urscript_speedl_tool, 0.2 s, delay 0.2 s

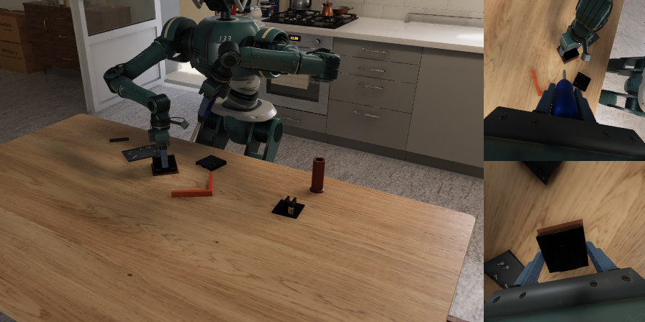R -282 750 1515, 0 100 0, 23 0 -97, 80. L -117 517 1402, -38 89 26, 43 -8 90, 35. Base. Camera 1551, 0 45 89, 100 0 0

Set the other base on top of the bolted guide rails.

speedl(in_tool([0.000, 0.000, 0.000, 0.01, -0.02, 0.00]), a=5) # right
rq_move(93) # right
speedl(in_tool([0.000, 0.000, 0.000, 0.00, 0.00, 0.00]), a=5) # left
rq_move(255) # left
set_base([0.000, 0.000, 0.00])
